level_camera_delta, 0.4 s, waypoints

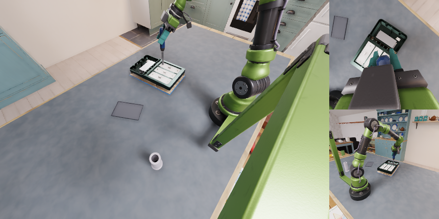R -23 320 659, -54 84 -7, -18 -4 98, 31. Camera 533, 0 84 55, 100 0 0

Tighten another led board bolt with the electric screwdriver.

R500507499499500500469
